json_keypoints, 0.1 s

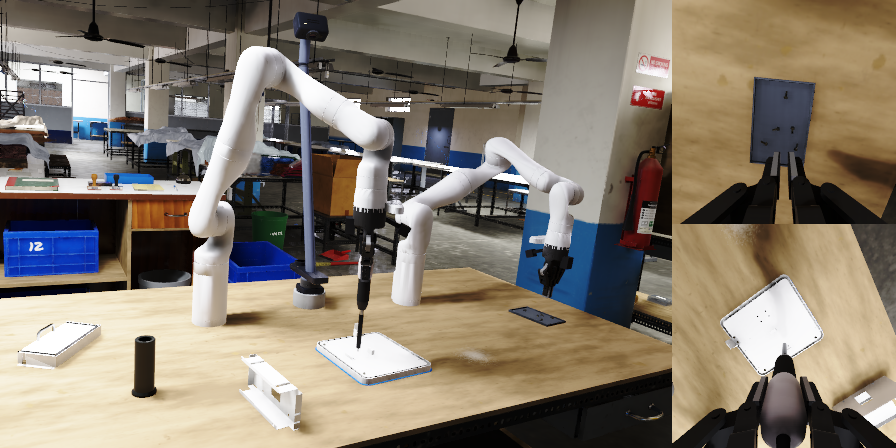R 422 -70 233, 0 2 -100, 87 -50 -1, 34. L 320 685 97, -2 -4 -100, -19 98 -4, 8. Camera 1456 -725 551, -86 47 -18, 47 88 8
{"right": {"points": [421.3, -72.5, 353.4, 398.0, -57.0, 233.6, 445.0, -83.9, 233.3]}, "left": {"points": [321.6, 690.0, 217.1, 316.8, 699.0, 96.7, 322.3, 671.6, 97.7]}}

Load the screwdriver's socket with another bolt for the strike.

{"right": {"points": [421.2, -72.2, 354.6, 412.8, -65.3, 234.6, 430.2, -75.2, 234.5]}, "left": {"points": [316.3, 694.6, 188.3, 313.7, 708.3, 68.3, 318.9, 679.8, 68.4]}}
